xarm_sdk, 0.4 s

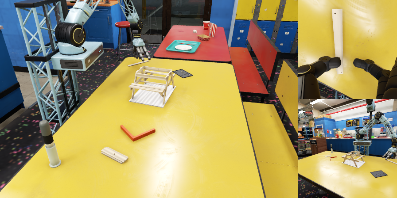R 370 549 56, 6 -12 -99, 66 -74 13, 28, tips 0 -27 158, 30 125 157, 0 25 160, -30 124 158. Base. Camera 729 -1325 729, -13 86 -49, 99 14 -1
arm.set_servo_cartesian([369.9, 548.7, 55.6, 172.4, 2.1, 41.2])
arm.set_gripper_position(159)
arm.move_thumb(0.0, -27.1, 158.1)
arm.move_index(30.3, 125.2, 156.6)
arm.move_middle(0.0, 24.6, 160.4)
arm.move_ring(-30.3, 123.8, 157.9)
base.move(0.0, 0.0, 0.0)

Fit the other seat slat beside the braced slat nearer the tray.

arm.set_servo_cartesian([359.2, 564.7, 40.5, 177.0, 0.2, 43.5])
arm.set_gripper_position(157)
arm.move_thumb(0.0, -27.2, 158.3)
arm.move_index(30.3, 125.1, 156.7)
arm.move_middle(0.0, 24.5, 160.5)
arm.move_ring(-30.3, 124.9, 157.1)
